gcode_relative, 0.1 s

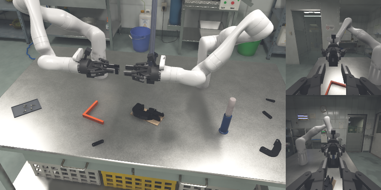R 440 -139 323, 1 100 0, 100 -1 0, 28. L 440 -50 321, 0 -100 0, -100 0 0, 40. Camera 1390 158 978, -76 -12 -64, -15 99 0

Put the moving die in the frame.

T1 G91 G1 X0.0 Y0.0 Z0.0 A0.0 B0.0 C0.0 S0.1
T2 G91 G1 X-0.8 Y-6.1 Z-0.4 A0.0 B0.0 C0.0 S40.4
